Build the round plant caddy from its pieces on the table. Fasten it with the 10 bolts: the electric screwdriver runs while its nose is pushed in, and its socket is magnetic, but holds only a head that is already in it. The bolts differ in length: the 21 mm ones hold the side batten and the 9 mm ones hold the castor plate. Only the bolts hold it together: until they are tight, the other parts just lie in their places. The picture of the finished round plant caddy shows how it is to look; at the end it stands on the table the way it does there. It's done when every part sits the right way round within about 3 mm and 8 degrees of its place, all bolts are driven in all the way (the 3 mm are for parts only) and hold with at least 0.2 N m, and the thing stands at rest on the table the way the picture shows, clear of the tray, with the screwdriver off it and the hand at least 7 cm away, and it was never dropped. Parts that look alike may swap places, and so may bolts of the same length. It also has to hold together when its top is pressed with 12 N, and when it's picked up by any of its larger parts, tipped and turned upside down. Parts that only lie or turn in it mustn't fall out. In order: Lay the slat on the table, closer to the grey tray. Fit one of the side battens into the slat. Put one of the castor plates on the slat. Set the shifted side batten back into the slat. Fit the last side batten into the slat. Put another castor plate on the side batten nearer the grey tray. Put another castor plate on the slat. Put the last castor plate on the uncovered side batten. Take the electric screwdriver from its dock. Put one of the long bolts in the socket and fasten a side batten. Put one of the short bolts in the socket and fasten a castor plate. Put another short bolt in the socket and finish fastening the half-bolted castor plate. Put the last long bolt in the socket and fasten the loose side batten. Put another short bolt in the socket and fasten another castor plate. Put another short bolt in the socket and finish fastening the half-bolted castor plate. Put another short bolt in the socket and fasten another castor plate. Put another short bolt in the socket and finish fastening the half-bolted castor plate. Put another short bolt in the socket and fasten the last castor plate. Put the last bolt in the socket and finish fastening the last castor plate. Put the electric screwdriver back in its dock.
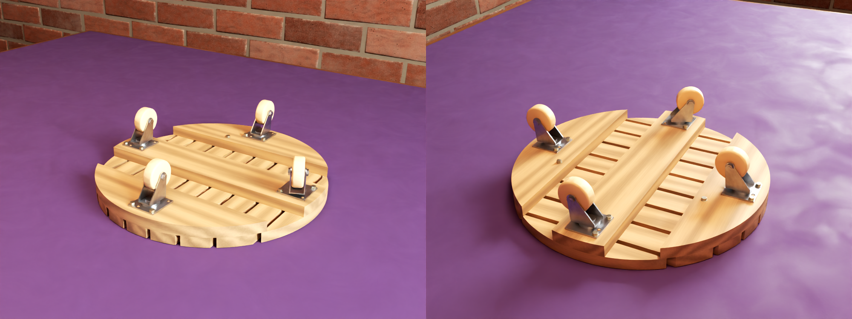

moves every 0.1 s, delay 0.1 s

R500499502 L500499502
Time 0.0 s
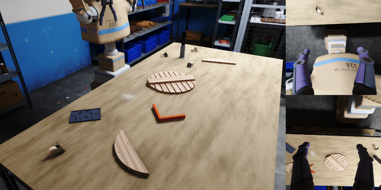C531 R443565590500600500552500586126t500426646i500574647e387498591 L490554666497600505447502415126t500575646i500426647e483494720

hold
hold
R499498501
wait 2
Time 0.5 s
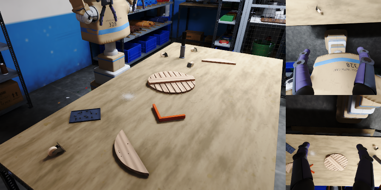C531 R443565590500600500552500586126t500426646i500574647e387498591 L490554666497600505447503415126t500575646i500426647e483494720

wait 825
L499499502
R500494502e501496500 L499495502e498494502
R499486502e501488500 L499487502e496485505
R499479502e501480499 L499479502e496477506
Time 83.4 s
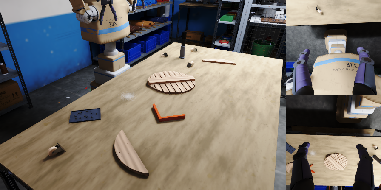C531 R443563590500600500552500586126t500426646i500574647e387497591 L490552666497600505447503415126t500575646i500426647e482493721

R499474502e501475499 L499474502e496472506
R500471502e502472499 L500470501e497468506
R500470501e502470497 L500470502e499467505
R500471501e501469496 L500471502e501466504
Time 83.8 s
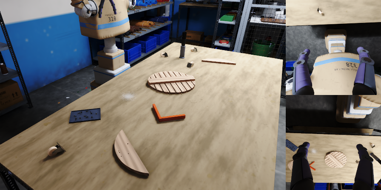C531 R443552590500600500552500586126t500426646i500574647e388488592 L489541666497600505447502415126t500575646i500426647e479482724

R500475502e501471495 L500475501e503468503
R500482502e501477494 L500482501e504473502
R500490501e501485494 L500490501e504481502
hold
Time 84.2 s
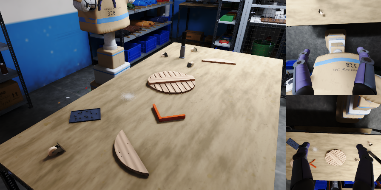C531 R443543590500600500552500586126t500426646i500574647e388478592 L490532666497600505447503415126t500575646i500426647e477471726

hold
hold
hold
hold
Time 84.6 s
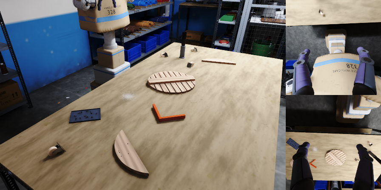C531 R443543590500600500552500586126t500426646i500574647e388476590 L490532666497600505447503415126t500575646i500426647e478469726

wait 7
L500499502
L503501504500499500500
L506503508500497500500t500499500i500501500
L512507512500494500500t500495502i500508503
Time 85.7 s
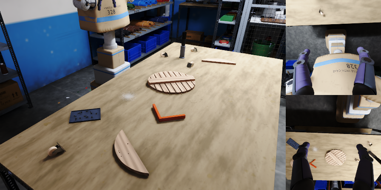C531 R443543590500600500552500586126t500426646i500574647e388476591 L490532666497600505448503415126t500575646i500426647e478469727

L519510516499492500500t500488504i500518505
L527513519499490500500t500478505i500534506
L534516522500487499500t500474504i500540503e530506511
L538516523500485499500t500471501i500544496
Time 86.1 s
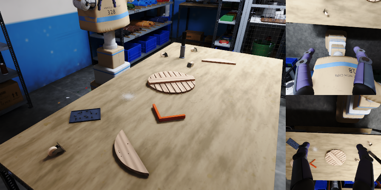C531 R443543590500600500552500586126t500426646i500574647e388476591 L499537672496600504458502409102t500562650i500444651e487470732

L540515523500485499500t500479498i500532493
L540515523501486499500t500516495i500480495
L541515523501485500500t500507495i500476498
L541516523500485499500t500515496i500467498
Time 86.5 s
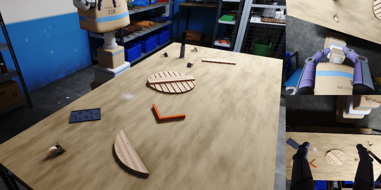C531 R443543590500600500552500586126t500426646i500574647e388476590 L516544682495600503480502402042t500539650i500480648e498473737

L541518525500486499500t500503498i500491498e527515511
L538520528500487499500t500509499i500486499
L536520529500487499500t500503500i500494500
L534522531500486499500t500507500i500489500
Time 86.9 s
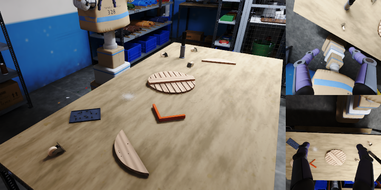C531 R443543590500600500552500586126t500426646i500574647e388476590 L534553692495600502501502400084t500552646i500452647e509479743

L532524532500486499500t500502500i500497500
L529525533500487499500t500502500i500497500
L527525534500487499500t500498500i500502500
L525526536500486499500
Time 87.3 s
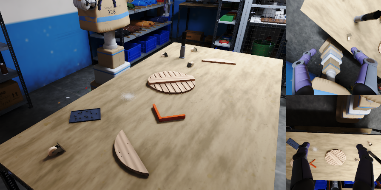C531 R443542590500600500552500586126t500426646i500574647e388476590 L548564706494600501522502402096t500557646i500444647e517485752

L523526536500485499500t500496500i500504500
L522526537500485499500t500492500i500509500
L522527537501485499500t500482499i500525499e513524519
L524526535501485499500t500472497i500539494
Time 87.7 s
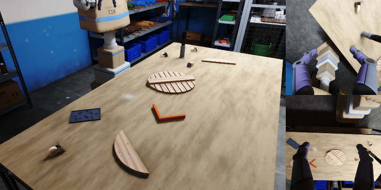C531 R443542590500600500552500586126t500426646i500574647e388476590 L559576722494600499543502410087t500552646i500448647e523494762

L526525533500485499500t500504500i500494500e513526513
L527525533500484499500i500481501
L527525532500484499500
L528523530500485499500e512525499
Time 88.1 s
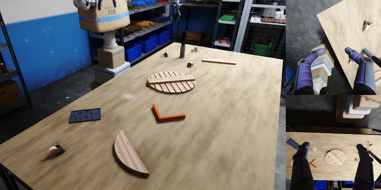C531 R444542591500600500552500586126t500426646i500574647e388476590 L570588737494600498563502422069t500545646i500459647e529505769

L528519527501487499500
L525517524501488499500e512523490
L520513518500491498500
L514509514500493499500
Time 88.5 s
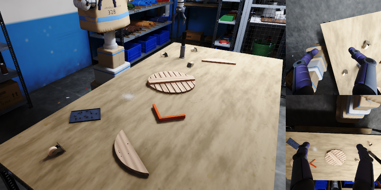C531 R444542591500600500552501586126t500426646i500574647e388476590 L583598749495600498578503437084t500550646i500450647e533515767

L507504508500496499500
L503500503
hold
hold
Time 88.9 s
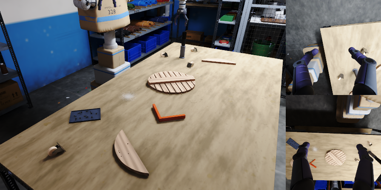C531 R444542591500600500552501586126t500426646i500574647e388476590 L588601754496600497582502443084t500550646i500450647e535518765

hold
hold
hold
B500495500
B501486500
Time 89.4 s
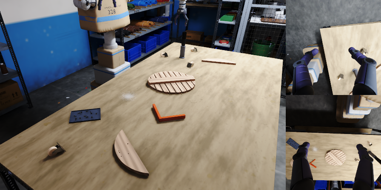C531 R444542591500600500552501586126t500426646i500574647e388476590 L588601753496600497582502443084t500550646i500450647e535518765

B502475500
B503465500
B504456501
B504448501
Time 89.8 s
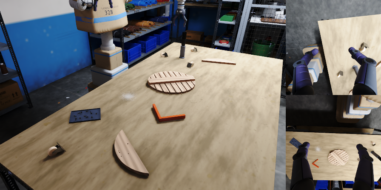C531 R438543579500600500552500586126t500426646i500574647e382476581 L582601742496600497582502443084t500550646i500450647e530518756

L498500501 B505441500
B505439500
B505434501
B505435501
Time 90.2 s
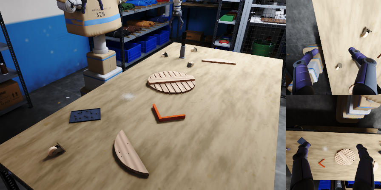C531 R426543556500600500552501586126t500426646i500574647e371476558 L570601719496600497582502443084t500550646i500450647e519518734

B505436500
L499499501500499500500 B505438500
B505443501
L498498500 B504451501
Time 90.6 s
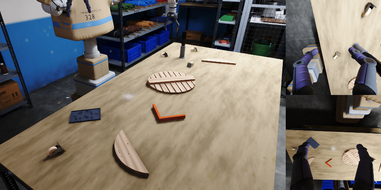C531 R414543531500600500551500586126t500426646i500574647e359476533 L557601694496600497583502444084t500550646i500450647e506519709

B503458500
B502467500
B502478500
B501490500
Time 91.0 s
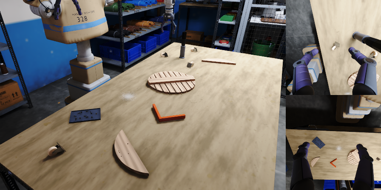C531 R406543516500600500551500586126t500426646i500574647e351476517 L549601680496600497583502444084t500550646i500450647e497518693

B500498496
B500500487
B500500476
B500501466
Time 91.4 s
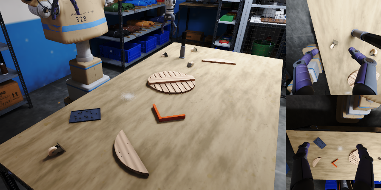C531 R403542515499600499554501584126t500426646i500574647e348476515 L551601675496600497581502442084t500550646i500450647e498519688

B500501456
B500500446
B500500437
B500500431
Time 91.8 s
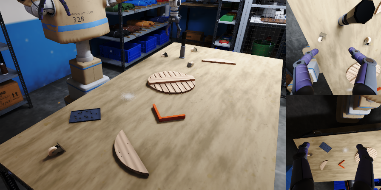C531 R388542513500600500565501576126t500426646i500574647e335476521 L557601650495600498572502430084t500550646i500450647e506518673

B500500427
B500500422
B500500422
B500500423
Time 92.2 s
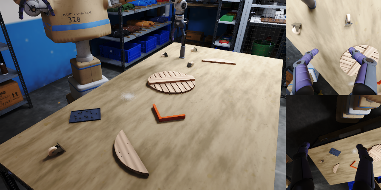C531 R365542516500600500581500559126t500426646i500574647e315476535 L560601610495600499554502416084t500550646i500450647e516518645

B500500425
B500500429
B500500434
B500500443
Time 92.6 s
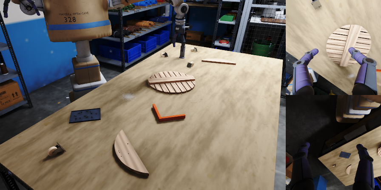C531 R343542523500600500592500539126t500426646i500574647e298476553 L554601572495600500534502406084t500550646i500450647e519518615

B500500451
B500500461
B500500471
B500500482
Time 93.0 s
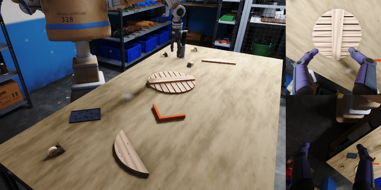C531 R330542530500600500596500526126t500426646i500574647e290476567 L547601549495600501521502402084t500550646i500450647e517518595

hold
hold
hold
hold
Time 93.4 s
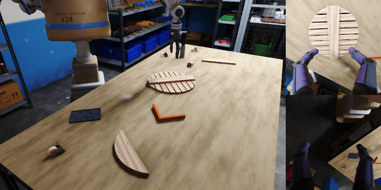C531 R328542531499600500597501524126t500426646i500574647e288476570 L545601545495600501519502402084t500550646i500450647e516518590

hold
hold
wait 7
L498501501
L498505501
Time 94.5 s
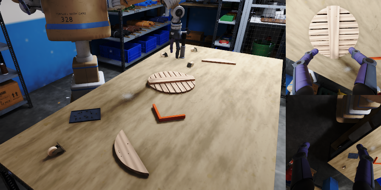C531 R328542531499600500597501524126t500426646i500574647e288476570 L545601545495600501519502402084t500550646i500450647e516518591

L498512500
L498520500
L498527500e502522495
L497533500
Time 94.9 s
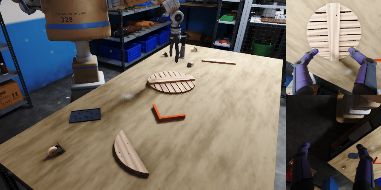C531 R328542531499600500597501524126t500426646i500574647e288476570 L545609545495600501519502402084t500550646i500450647e517522590

L497535500500500500500
L497530499500501500500e498525492
L497523499
L498515501
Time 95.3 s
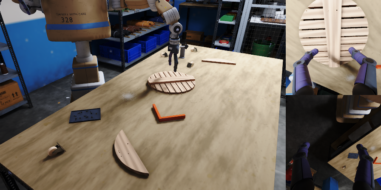C531 R328543531500600500597500524126t500426646i500574647e288476570 L544624545495600502518503402084t500550646i500450647e517532588

L499506501
L499502501
hold
hold
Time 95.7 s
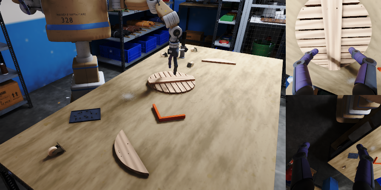C531 R328542531499600500597501524126t500426646i500574647e289476571 L544627544495600502518502402084t500550646i500450647e517536587

hold
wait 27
L499500501
L499504501
L498509501
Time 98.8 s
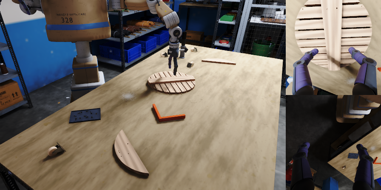C531 R328542531499600500597501524126t500426646i500574647e289476571 L544628544495600502518502402084t500550646i500450647e517536587

L497513502
L498516502
L498517501
L498517501
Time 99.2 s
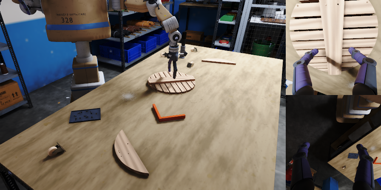C531 R328542531499600500597501524126t500426646i500574647e289476571 L544635544495600502518503402084t500550646i500450647e516540586

L499516502
L499512502
L499508501
L498504500
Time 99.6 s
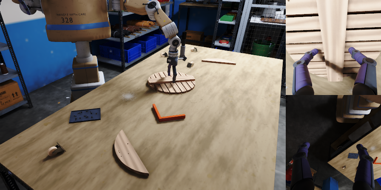C531 R328542531499600500597501524126t500426646i500574647e289476571 L544642545495600502518503402084t500550646i500450647e515545585

L498502501500500500500
L499500501
hold
hold
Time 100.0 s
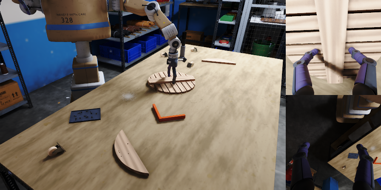C531 R328542531499600500597501524126t500426646i500574647e289476571 L544643544494600502518503402084t500550646i500450647e514547584

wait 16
L499499501t500492500i500507500
Lt500487500i500511500
Li500512500
R499500501 Li500512500
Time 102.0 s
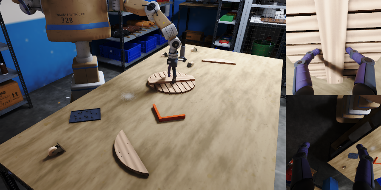C531 R328542531499600500597501524126t500426646i500574647e289476571 L544643544494600502518503402068t500541646i500456647e514547583

Lt500491500i500512500
Lt500499500i500501500
Lt500486497i500520496
Lt500473491i500539486
Lt500465487i500549478
hold
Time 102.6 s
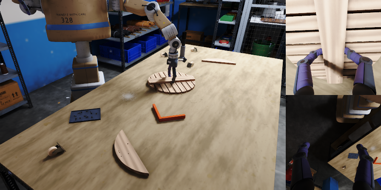C531 R328543531499600500597501524126t500426646i500574647e289477571 L544643544495600502518503402054t500535646i500465646e514547583

Lt500462485i500551476
hold
Lt500463486
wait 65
L499496502
L498494502
L497491501
L493488500
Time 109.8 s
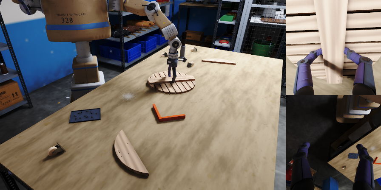C531 R328543531499600500597501524126t500426646i500574647e289477571 L544643545495600502518503402053t500534646i500465646e514547584

L487486500
L479488501
L472492500
L466494499e504500506
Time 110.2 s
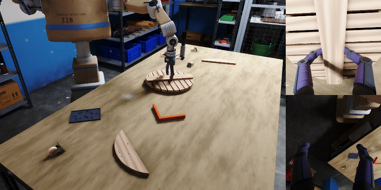C531 R328543531499600500597501524126t500426646i500574647e289477571 L539640544495600502518503402053t500534646i500465646e517543587

L463496499
L461497499
L460497500
L461496500
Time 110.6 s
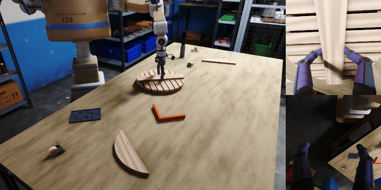C531 R328543531499600500597501524126t500426646i500574647e288476570 L523639543495600502518503402053t500534646i500465646e518542590

L460496499
L459496499
L460497499e492499487
L461497499
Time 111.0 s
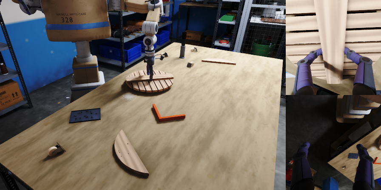C531 R328543531499600500597501524126t500426646i500574647e288476570 L506639543495600502518502402053t500534646i500465646e517543588

L462496499
L462496498
L463498499
L465498499
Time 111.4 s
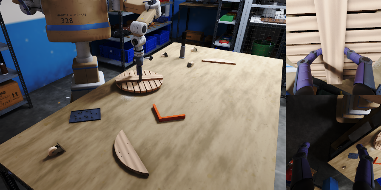C531 R328543531499600500597501524126t500426646i500574647e289477571 L490639542495600502518503402053t500534646i500465646e513543582

L470498500
L476499500
L484501500
L492503501
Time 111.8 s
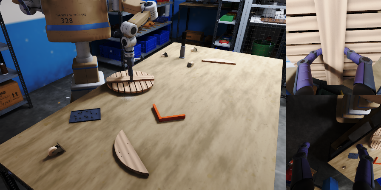C531 R328543531499600500597501524126t500426646i500574647e289477571 L477640541495600502518503402053t500534646i500465646e507545576

L497503501
L500502501
L500500501
hold
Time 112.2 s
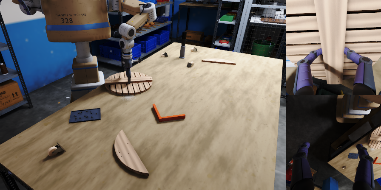C531 R328543531499600500597501524126t500426646i500574647e289477571 L475643541495600502518503402053t500534646i500465646e506547575

L499497500
hold
hold
hold
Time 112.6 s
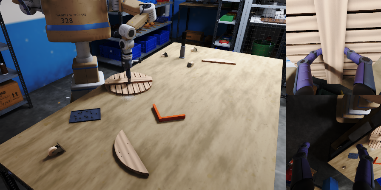C531 R328543531499600500597500524126t500426646i500574647e289477571 L474643540495600502518503402053t500534646i500465646e506547575

hold
L500499501t500466488i500547479
Lt500484497i500523495
Lt500501500i500500501
Lt500503500i500498500
Lt500504500i500496500
Lt500512500i500488500
Lt500514500i500485500
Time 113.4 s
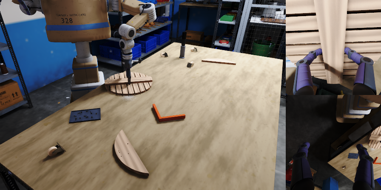C531 R328543531500600500597500524126t500426646i500574647e289477571 L475643540495600502518503402061t500539646i500461647e506547575

Lt500510500i500489500
Li500493499
Li500499500
Li500501500
hold
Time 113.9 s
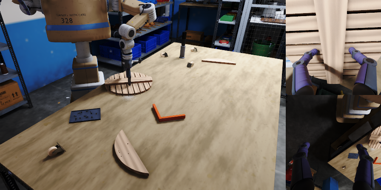C531 R328543531500600500597500524126t500426646i500574647e289477571 L475643540495600502518503402085t500551646i500449647e506547575

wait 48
R497498500499501499500
R493497498498503498500
R487496496497505497500
R482496493496508495500
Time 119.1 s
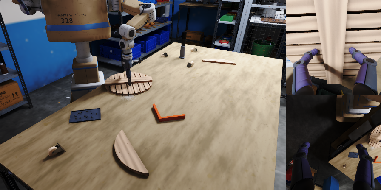C531 R327542530501600499597499522126t500426646i500574647e288478571 L475643540495600502518503402085t500551646i500449647e506547575

R478496491495510494500e480505511
R473496491495511493500
R469498491494512491500e474513516
R466502490494514489500e472519518
